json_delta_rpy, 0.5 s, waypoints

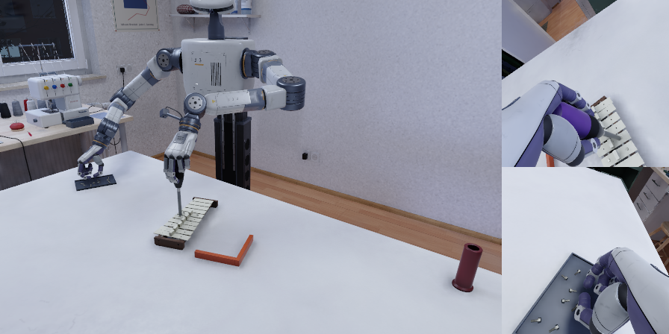R 502 -349 16, 18 26 -95, 82 -57 0, 0, tips 17 36 106, 19 58 108, 6 44 74, -10 41 66, -21 39 59. L 651 149 173, -1 -1 -100, -100 -1 1, 27, tips 15 -23 124, 24 -65 125, 5 -65 125, -10 -44 56, -22 -42 51. Base. Camera 1510 714 617, -87 -33 -38, -36 93 1

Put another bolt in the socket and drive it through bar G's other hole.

{"right": {"position": {"x": -0.5, "y": -0.1, "z": 0.1}, "thumb": {"thumb_x": 0.1, "thumb_y": 0.2, "thumb_z": 0.1}, "index": {"index_x": 0.0, "index_y": 0.1, "index_z": 0.0}, "middle": {"middle_x": -0.1, "middle_y": 0.1, "middle_z": -0.9}, "ring": {"ring_x": 0.0, "ring_y": 0.1, "ring_z": -0.6}, "little": {"little_x": 0.3, "little_y": -0.3, "little_z": 0.1}}, "left": {"position": {"x": -0.2, "y": -0.4, "z": 1.4}, "rotation": {"roll": 0.0, "pitch": 0.0, "yaw": 0.7}, "grip": 0.13, "thumb": {"thumb_x": 1.6, "thumb_y": -35.0, "thumb_z": -13.0}, "index": {"index_x": -2.1, "index_y": 14.1, "index_z": -4.9}, "middle": {"middle_x": -0.1, "middle_y": 14.9, "middle_z": -6.7}, "ring": {"ring_x": 0.0, "ring_y": 0.0, "ring_z": -0.2}, "little": {"little_x": 0.5, "little_y": 0.1, "little_z": 0.6}}, "base": {"forward": 0.0, "left": 0.2, "turn_left": 0.0}}
